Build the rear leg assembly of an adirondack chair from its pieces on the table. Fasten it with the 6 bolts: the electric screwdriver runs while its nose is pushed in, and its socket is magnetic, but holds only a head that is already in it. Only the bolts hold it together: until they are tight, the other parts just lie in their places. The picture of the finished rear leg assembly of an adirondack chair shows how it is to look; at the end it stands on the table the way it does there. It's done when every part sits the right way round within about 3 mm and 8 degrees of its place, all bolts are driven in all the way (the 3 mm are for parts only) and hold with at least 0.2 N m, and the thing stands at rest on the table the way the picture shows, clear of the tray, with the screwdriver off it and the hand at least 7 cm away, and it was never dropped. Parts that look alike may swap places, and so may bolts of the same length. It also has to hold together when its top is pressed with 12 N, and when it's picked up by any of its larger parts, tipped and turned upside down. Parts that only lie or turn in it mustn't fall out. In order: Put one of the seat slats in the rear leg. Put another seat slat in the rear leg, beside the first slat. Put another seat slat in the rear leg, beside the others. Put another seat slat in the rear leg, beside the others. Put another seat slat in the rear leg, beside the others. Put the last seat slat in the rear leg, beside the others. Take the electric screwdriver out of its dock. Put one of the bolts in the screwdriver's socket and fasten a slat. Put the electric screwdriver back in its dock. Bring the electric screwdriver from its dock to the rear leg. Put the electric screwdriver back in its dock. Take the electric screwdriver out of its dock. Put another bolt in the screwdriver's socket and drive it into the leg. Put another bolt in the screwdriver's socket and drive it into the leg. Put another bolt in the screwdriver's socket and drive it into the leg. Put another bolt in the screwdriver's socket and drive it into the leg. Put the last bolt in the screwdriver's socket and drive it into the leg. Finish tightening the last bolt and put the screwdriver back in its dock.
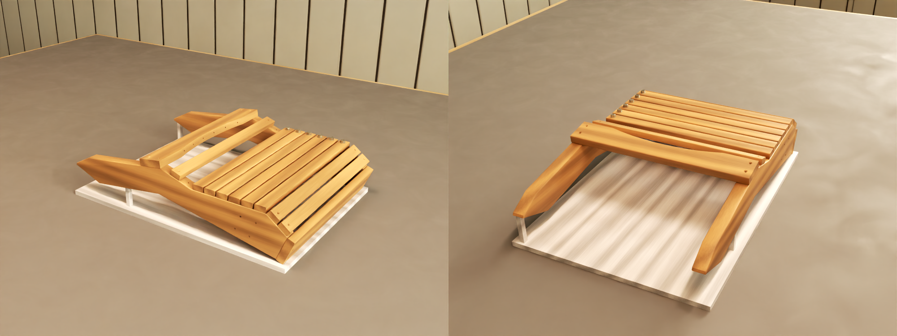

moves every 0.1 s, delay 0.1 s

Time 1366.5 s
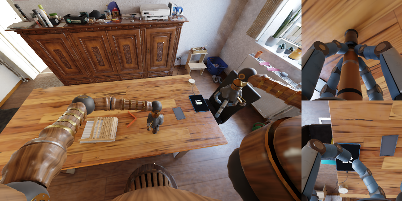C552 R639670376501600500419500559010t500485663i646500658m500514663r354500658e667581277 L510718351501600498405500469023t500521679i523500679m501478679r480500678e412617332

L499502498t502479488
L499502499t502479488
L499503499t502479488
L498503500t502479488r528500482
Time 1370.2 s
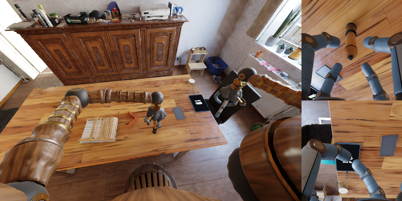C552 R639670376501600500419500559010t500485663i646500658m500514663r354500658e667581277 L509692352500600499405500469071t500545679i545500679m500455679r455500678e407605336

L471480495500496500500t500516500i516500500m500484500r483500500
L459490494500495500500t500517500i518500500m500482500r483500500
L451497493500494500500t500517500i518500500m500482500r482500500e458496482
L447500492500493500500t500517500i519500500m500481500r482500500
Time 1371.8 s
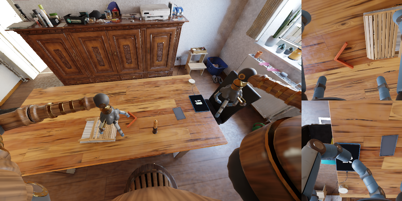C552 R639670377501600501419500559010t500485663i646500658m500514663r354500658e668582277 L431688341501600500422501437195t500610679i609500679m500391679r391500679e344595287

L457518494500494501500e486499471
L458517494500494501500
L461516494500495500500
L464514494501495500500
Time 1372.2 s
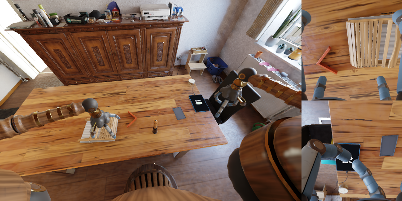C552 R639669377501600500419500559010t500485663i646500658m500514663r354500658e668581277 L411696338501600499429500429195t500610679i609500679m500391679r391500679e337595269

L472511494500496500500
L481508496500497500500
L491504498
L497501499
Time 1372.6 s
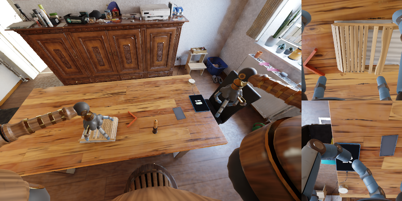C552 R639669377501600501419500559010t500485663i646500658m500514663r354500658e668582278 L401701337501600500433501426195t500610679i609500679m500391679r391500679e335595263

hold
hold
hold
hold
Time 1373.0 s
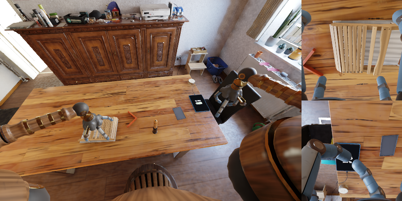C552 R639670377501600500419500559010t500485663i646500658m500514663r354500658e668582278 L400701336501600500433500426195t500610679i609500679m500391679r391500679e335595263

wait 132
L499502497501500500500e500498500
L499505495503500501500
L499510491506500501500
L499515488508500500500
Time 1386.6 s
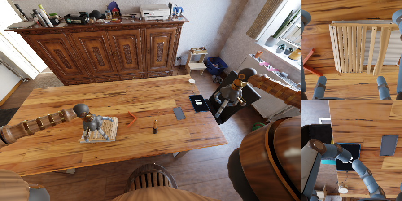C552 R639670377501600500419500559010t500485663i646500658m500514663r354500658e668582277 L400703336500600502433501426195t500610679i609500679m500391679r391500679e335596262

L500520485510500500500
L500523483512500501500
L501524482512500501500
L500524482512500500500
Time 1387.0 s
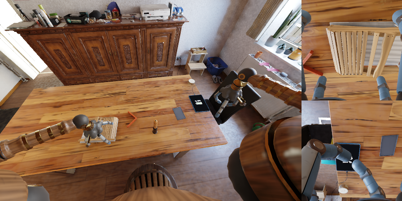C552 R639670377501600501419500559010t500485663i646500658m500514663r354500658e668582278 L400713330499598518433513427195t500610679i609500679m500391679r391500679e335606244

L499525481513500500500
L500525481513500501500
L501522483512500501500
L501518486510500500500
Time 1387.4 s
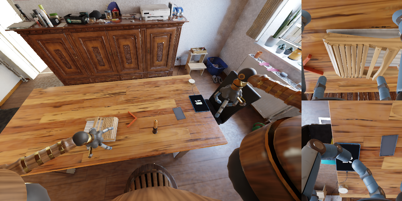C552 R639670377501600501419500559010t500485663i646500658m500514663r354500658e668582278 L400724323498593536432526431195t500610679i609500679m500391679r391500679e340616224

L500514489507500500500
L500510493505500500500
L500506496
hold
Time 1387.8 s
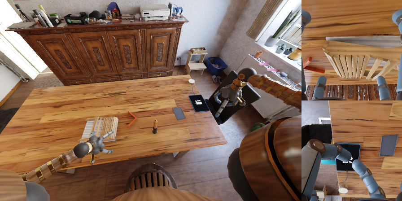C552 R639670377501600500419500559010t500485663i646500658m500514663r354500658e668582279 L401729320498589545432532434195t500610679i609500679m500391679r391500679e344620215

hold
hold
hold
hold
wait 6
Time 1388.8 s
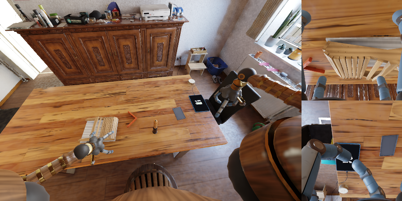C552 R639670377501600500419500559010t500485663i646500658m500514663r354500658e668582278 L400729320498589545432532434195t500610679i609500679m500391679r391500679e344620215

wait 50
L500496497499500500500
L500491494498500500500
L499483492495500500500
L499475491492500500500
